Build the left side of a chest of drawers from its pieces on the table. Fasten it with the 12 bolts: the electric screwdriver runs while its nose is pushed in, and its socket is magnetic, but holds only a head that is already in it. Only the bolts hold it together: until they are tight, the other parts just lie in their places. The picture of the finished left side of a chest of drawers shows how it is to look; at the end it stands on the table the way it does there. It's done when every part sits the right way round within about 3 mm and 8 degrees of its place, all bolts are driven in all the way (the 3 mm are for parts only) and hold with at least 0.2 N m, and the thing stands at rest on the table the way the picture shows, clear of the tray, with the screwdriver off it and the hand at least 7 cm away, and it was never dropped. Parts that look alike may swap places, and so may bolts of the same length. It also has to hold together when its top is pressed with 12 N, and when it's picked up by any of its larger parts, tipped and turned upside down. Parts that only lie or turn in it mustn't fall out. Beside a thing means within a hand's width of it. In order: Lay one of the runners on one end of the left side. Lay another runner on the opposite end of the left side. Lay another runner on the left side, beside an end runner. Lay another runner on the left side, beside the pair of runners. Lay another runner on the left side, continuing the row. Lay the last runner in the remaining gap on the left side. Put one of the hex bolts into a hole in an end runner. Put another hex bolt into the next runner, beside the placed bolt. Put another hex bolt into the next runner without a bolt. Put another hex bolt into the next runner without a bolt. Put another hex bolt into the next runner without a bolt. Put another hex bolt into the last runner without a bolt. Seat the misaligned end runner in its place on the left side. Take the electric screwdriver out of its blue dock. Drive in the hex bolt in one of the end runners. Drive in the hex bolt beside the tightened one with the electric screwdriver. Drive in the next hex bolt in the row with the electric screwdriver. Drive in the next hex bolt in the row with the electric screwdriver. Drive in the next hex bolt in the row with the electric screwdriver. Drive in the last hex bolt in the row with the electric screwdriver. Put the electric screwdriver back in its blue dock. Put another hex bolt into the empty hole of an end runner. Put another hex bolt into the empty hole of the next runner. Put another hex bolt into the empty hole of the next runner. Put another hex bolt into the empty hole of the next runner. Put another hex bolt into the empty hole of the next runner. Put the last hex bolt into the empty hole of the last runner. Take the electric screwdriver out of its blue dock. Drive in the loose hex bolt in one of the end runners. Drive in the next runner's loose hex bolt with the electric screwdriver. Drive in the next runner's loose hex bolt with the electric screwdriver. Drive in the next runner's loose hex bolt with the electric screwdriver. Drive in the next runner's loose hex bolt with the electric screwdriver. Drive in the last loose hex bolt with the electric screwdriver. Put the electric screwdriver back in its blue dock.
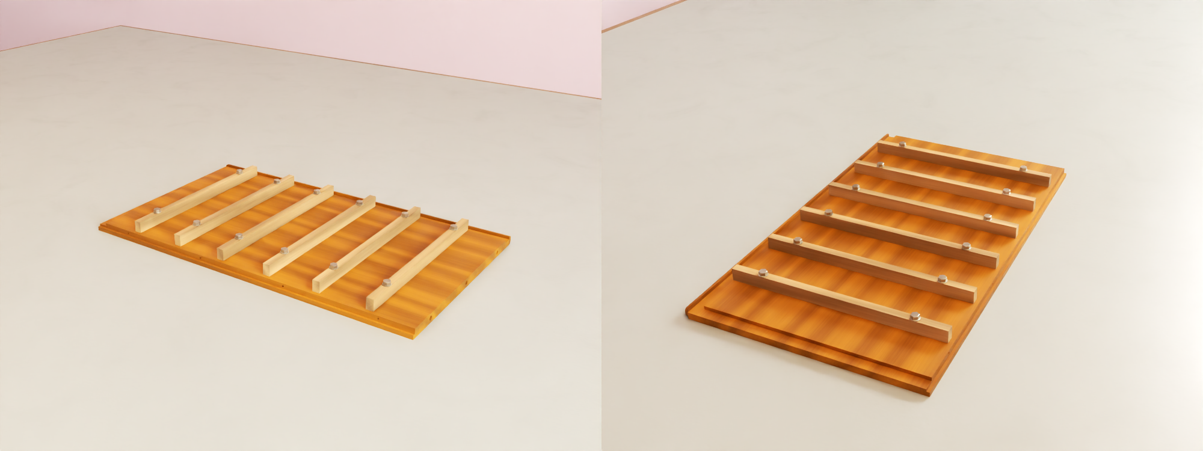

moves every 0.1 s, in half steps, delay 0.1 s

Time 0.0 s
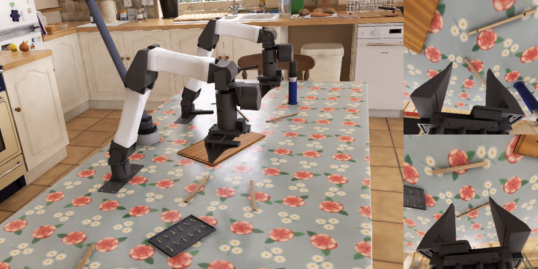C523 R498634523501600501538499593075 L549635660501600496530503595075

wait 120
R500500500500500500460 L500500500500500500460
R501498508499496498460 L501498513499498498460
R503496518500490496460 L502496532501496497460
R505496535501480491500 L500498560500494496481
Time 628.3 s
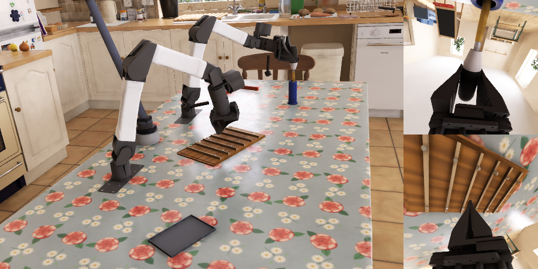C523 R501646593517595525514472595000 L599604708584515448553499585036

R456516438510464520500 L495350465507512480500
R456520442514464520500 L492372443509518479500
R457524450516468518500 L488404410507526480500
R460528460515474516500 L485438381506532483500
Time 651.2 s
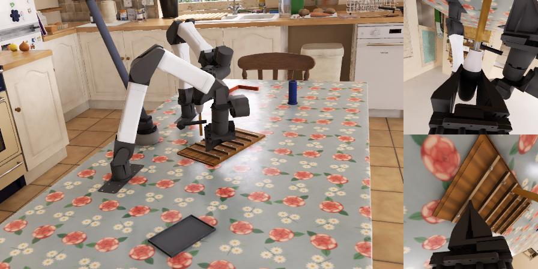C523 R491655579495593537488463592000 L484615596442516420581500441036

hold
L496486491
hold
hold
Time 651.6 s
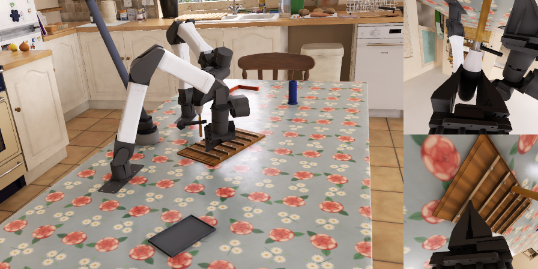C523 R491655579495593537488463592000 L484616596442517420581500441036

hold
hold
hold
hold
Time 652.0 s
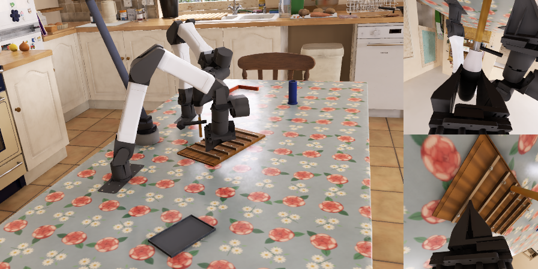C523 R491655579495593537488463592000 L484616596442517420581500441036

hold
hold
hold
hold
hold
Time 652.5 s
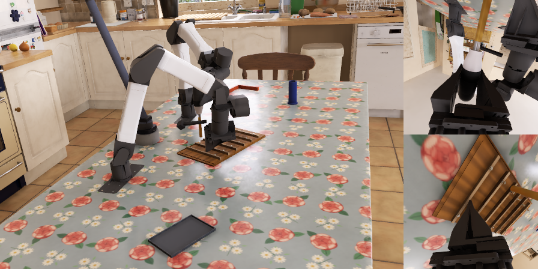C523 R491655579495593537488463592000 L484616596442517420581500441036

hold
L499482492
L499484492
L496486491
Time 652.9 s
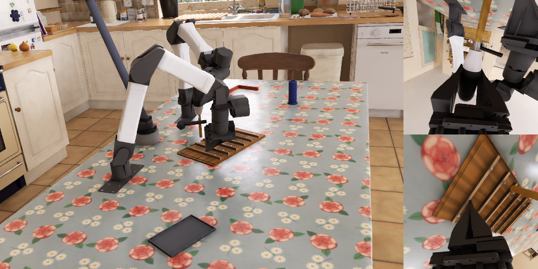C523 R491655579495593537488463592000 L483616596442517420581500441036

L496486491
L497486493
L495488493
L494490491
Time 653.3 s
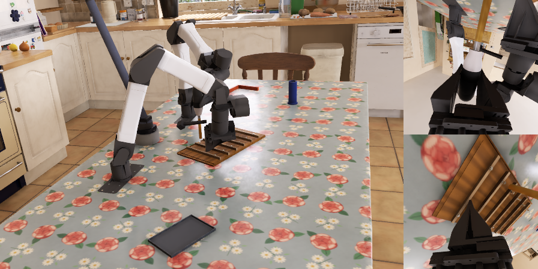C523 R491655579495593537488463592000 L483618596442517420581500441036

L494490491
L494490491
L494488491
L496486491
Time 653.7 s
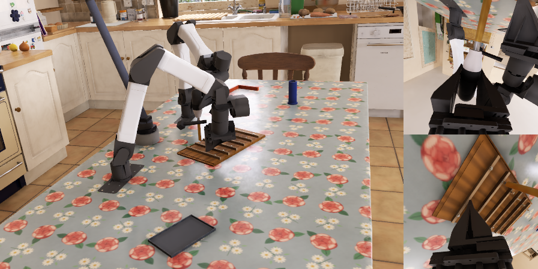C523 R491655579495593537488463592000 L482620596442517420581500441036

L499486492490502495500
L500488494492502497500
L500492494
L498498494495502498500
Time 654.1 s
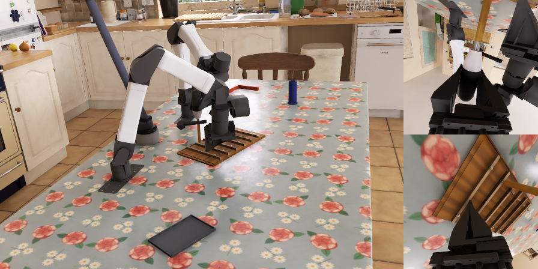C523 R491655579495593537488463592000 L482620596442517420581500441036

L499500498497500499500
L504496500497496499500
L505494502497496497500
L504498505497496499500
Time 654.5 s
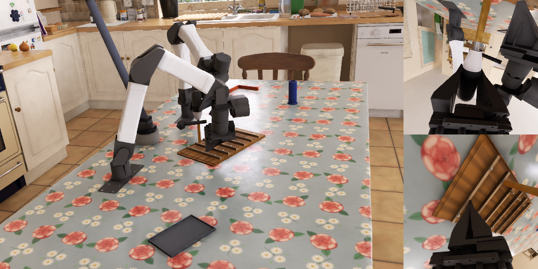C523 R491655579495593537488463592000 L482621596443517420581501442036

hold
hold
L503498503499498498500
hold
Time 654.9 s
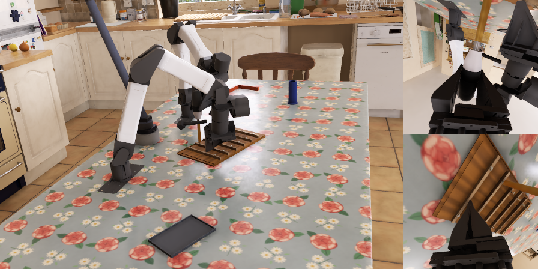C523 R491655579495593537488463592000 L482621596443516419582500442036

hold
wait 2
L500508504504498500500
L496520506510500503500
L494542513520498507500
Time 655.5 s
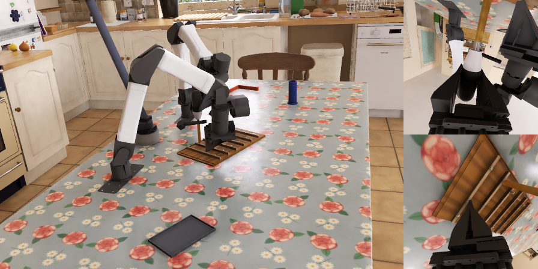C523 R491655579495593537488463592000 L482621596443516420582500442036

L494568522530494512500
L492588529538492515500
L491604536544490519500
L490612540547488520500
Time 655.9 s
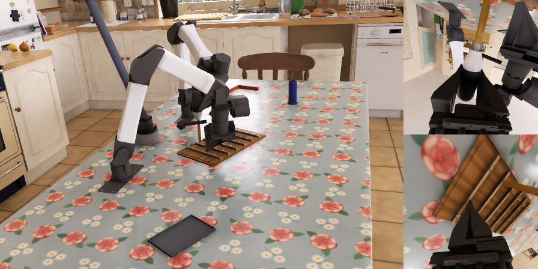C523 R491655579495593537488463592000 L482622596442517420581500442036

L486614542549488521500
L487614544
L490614545
hold
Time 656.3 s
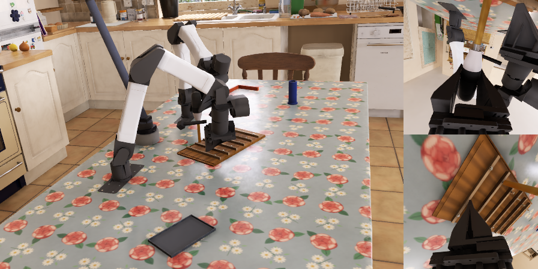C523 R491655579495593537488463592000 L482622596442517420581500441036

hold
hold
L489614543
hold
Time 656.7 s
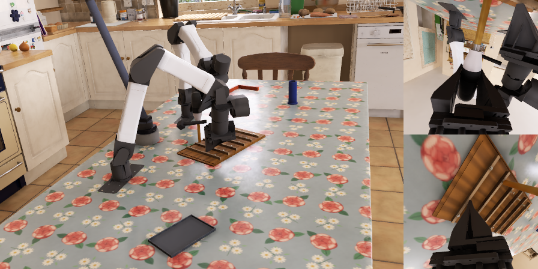C523 R491655579495593537488463592000 L482622596442517420581500441036

hold
L487614544
hold
L490614545
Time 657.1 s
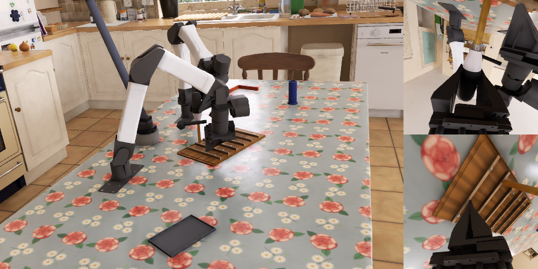C523 R491655579495593537488463592000 L482622596442517420581500441036

hold
L487614544
L487614544
hold
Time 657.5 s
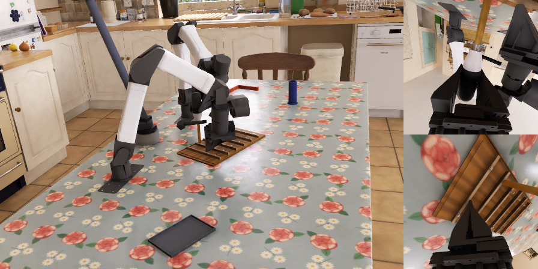C523 R491655579495593537488463592000 L482622596442517420581500441036

hold
L487614544
hold
hold
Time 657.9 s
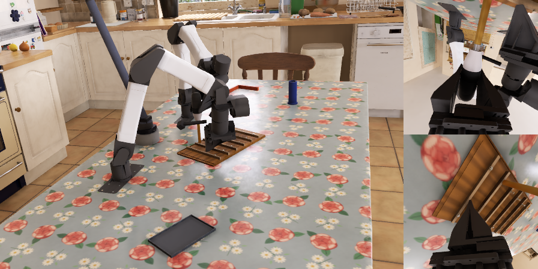C523 R491655579495593537488463592000 L482623596442517420581500442036

hold
L488614546
hold
L485614544
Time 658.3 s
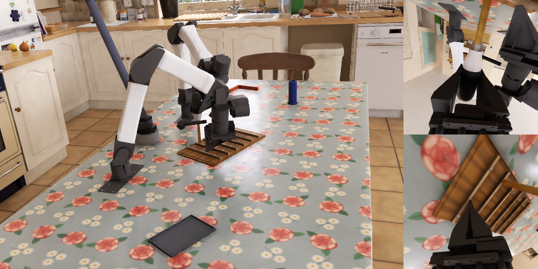C523 R491655579495593537488463592000 L482623596442517420581500442036

hold
hold
hold
hold
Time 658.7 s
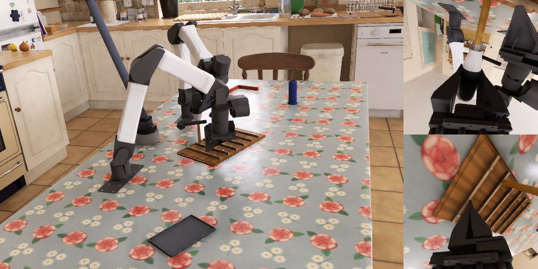C523 R491655579495593537488463592000 L482623596442517420581500442036

hold
hold
L487614544
hold
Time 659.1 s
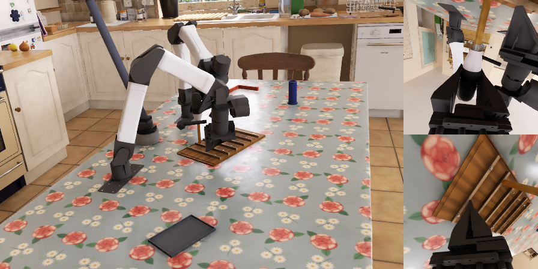C523 R491655579495593537488463592000 L482623596442517420581500442036

hold
hold
hold
hold
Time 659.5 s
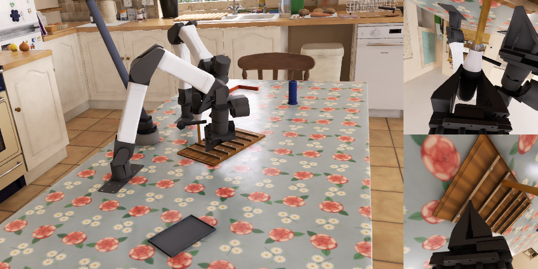C523 R491655579495593537488463592000 L482623596442517420581500442036

hold
hold
hold
L488614546
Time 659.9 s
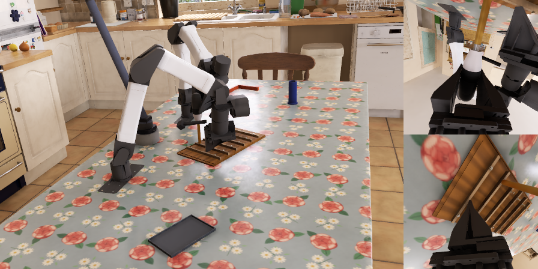C523 R491655579495593537488463592000 L482623596442517420581500442036

hold
hold
hold
hold
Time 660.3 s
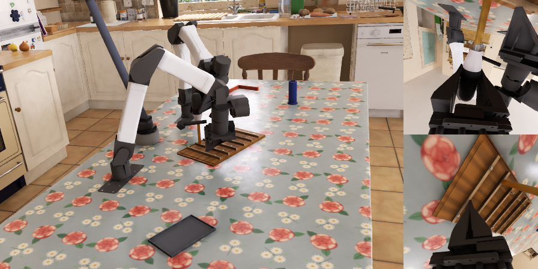C523 R491655579495593537488463592000 L482623596442517420581500442036

hold
L487614544
hold
L488614546
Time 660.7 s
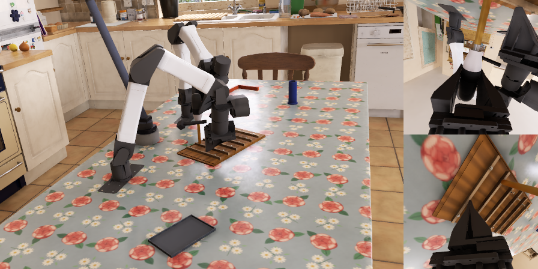C523 R491655579495593537488463592000 L482623596442517420581500442036

hold
hold
hold
hold
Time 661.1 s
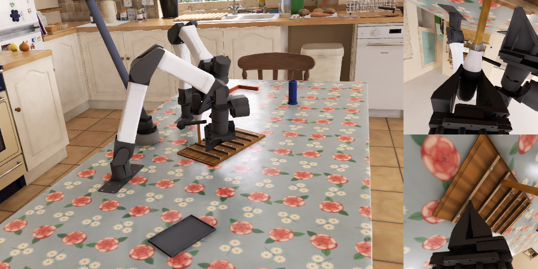C523 R491655579495593537488463592000 L482624596442517420581500442036

hold
hold
hold
hold
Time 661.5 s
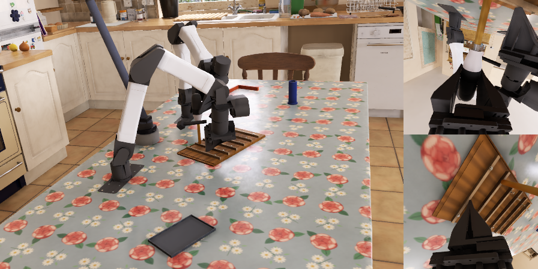C523 R491655579495593537488463592000 L482624596442517420581500442036

hold
hold
L489608543547488520500
L494588533540490519500
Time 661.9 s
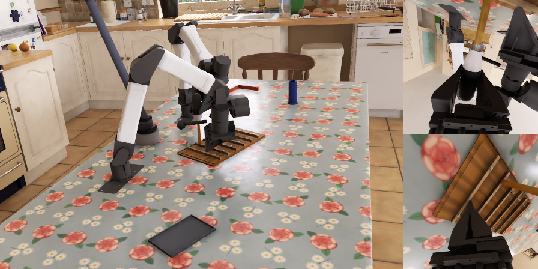C523 R491655579495593537488463592000 L482624596442517420581500442036

L497564520530492516500
L500538511520496512500
L501514502511498506500
L501498497503500501500
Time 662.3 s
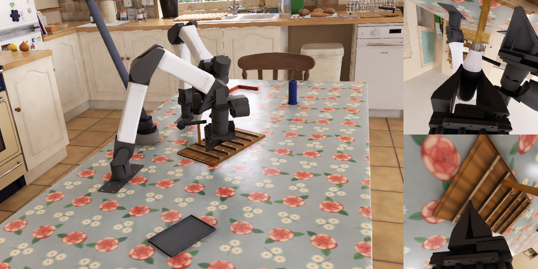C523 R491655579495593537488463592000 L482623596442516420581501442036

L505484496497500499500
L503484497497500497500
hold
hold
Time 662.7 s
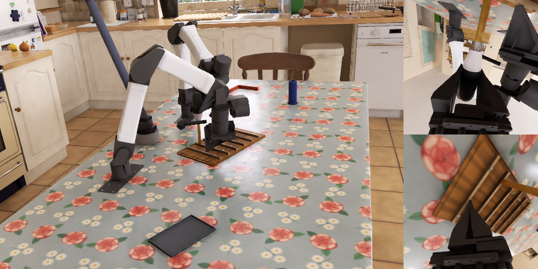C523 R491655579495593537488463592000 L482623596442516420581501442036

hold
L503484497
hold
L504476494491500495500
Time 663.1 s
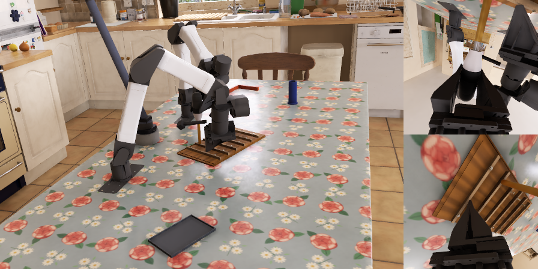C523 R491655579495593537488463592000 L482623596442516420581501442036

L506466489487500490500
L505448485480502487500
L506430483474504482500
L507414480469506480500
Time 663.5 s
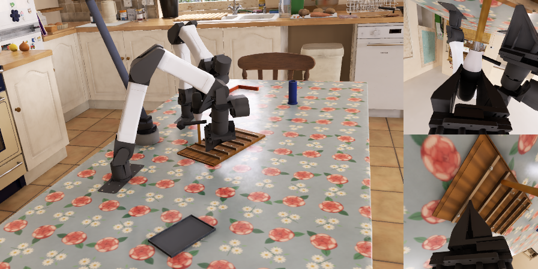C523 R491655579495593537488463592000 L482623596442516420581501441036

L506400478464506480500
L505396481
L506396483467506481500
L504414488474504484500
